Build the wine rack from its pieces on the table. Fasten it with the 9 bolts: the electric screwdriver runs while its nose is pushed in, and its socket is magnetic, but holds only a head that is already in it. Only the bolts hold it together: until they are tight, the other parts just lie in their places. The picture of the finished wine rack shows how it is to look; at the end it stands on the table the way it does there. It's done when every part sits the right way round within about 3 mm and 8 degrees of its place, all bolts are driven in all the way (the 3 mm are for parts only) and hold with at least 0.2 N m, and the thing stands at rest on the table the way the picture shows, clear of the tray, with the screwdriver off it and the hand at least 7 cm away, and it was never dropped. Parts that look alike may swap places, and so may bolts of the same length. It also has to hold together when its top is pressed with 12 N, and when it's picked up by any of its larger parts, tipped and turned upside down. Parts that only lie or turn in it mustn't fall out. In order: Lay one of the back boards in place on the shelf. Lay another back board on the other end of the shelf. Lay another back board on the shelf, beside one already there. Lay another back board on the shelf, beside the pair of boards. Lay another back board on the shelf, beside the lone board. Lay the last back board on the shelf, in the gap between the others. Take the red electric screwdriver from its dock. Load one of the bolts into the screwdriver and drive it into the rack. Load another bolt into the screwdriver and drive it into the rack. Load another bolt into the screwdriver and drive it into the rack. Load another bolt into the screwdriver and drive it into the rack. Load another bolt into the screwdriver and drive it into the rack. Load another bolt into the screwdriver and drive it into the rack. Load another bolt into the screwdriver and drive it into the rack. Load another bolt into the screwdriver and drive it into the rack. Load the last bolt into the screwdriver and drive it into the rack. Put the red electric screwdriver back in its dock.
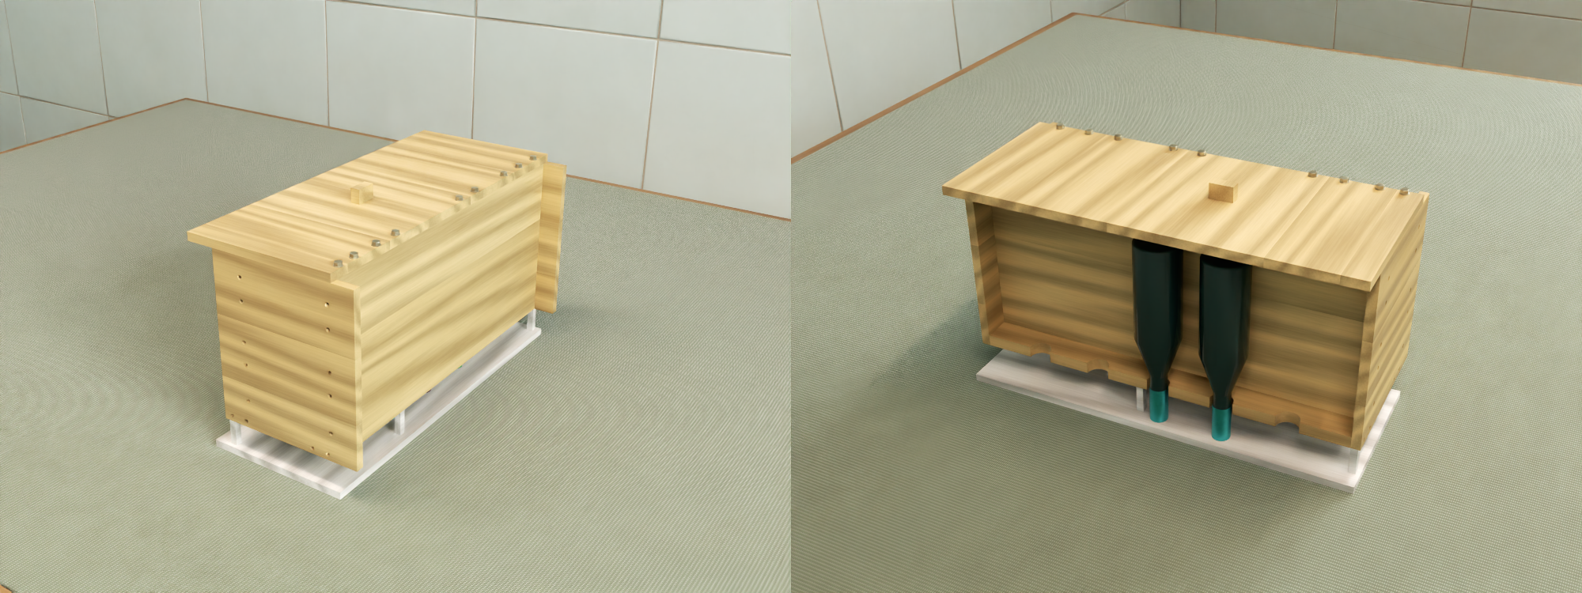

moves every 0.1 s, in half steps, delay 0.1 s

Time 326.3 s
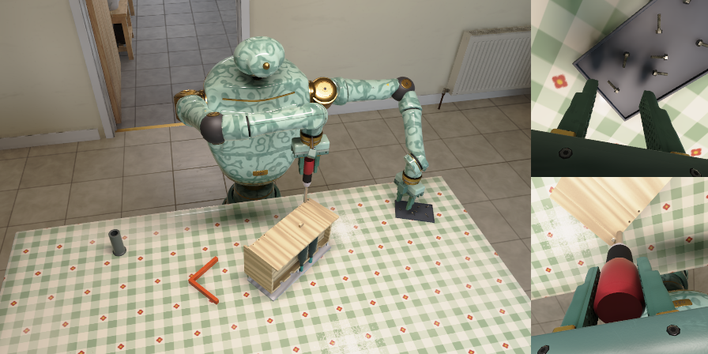C542 R539748530501600500402501481036e465700524 L641820564500600498551499414043e632727625

hold
hold
hold
R499508499
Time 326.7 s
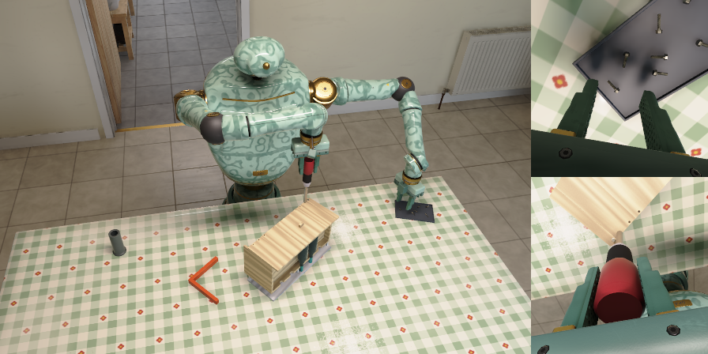C542 R539748530501600500402501481036e465701524 L641820564500600498551499414043e632727625

hold
hold
hold
hold
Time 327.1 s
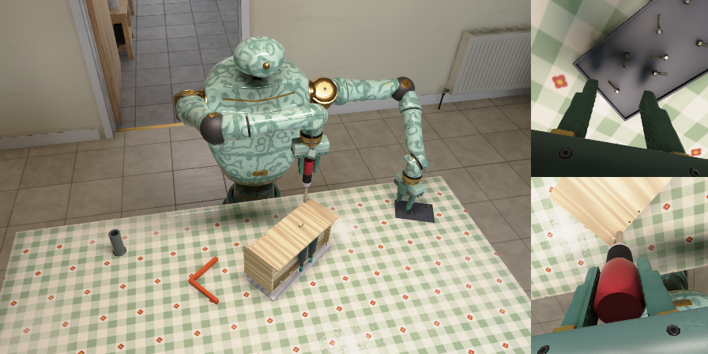C542 R539748530501600500402501481036e465701524 L641820564500600498551499414043e632727625

R499508501
hold
hold
hold
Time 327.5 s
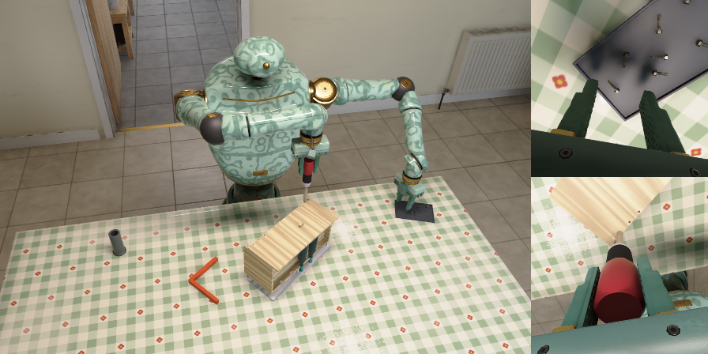C542 R539748530501600500402501481036e465701524 L641820565500600498551499414043e632727625

hold
R500508500
hold
hold
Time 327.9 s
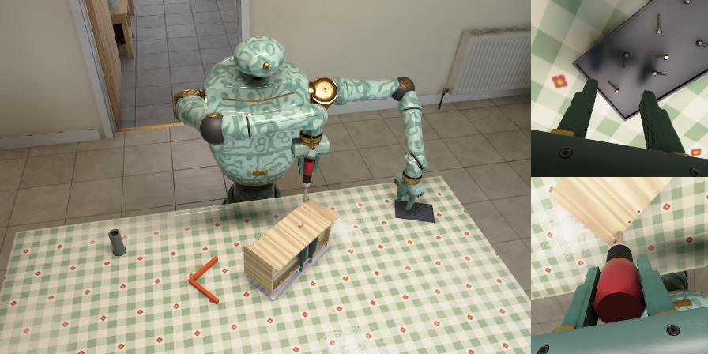C542 R539748530501600500402501481036e465701524 L641820564500600498551499414043e632727625

hold
hold
R499508501
hold
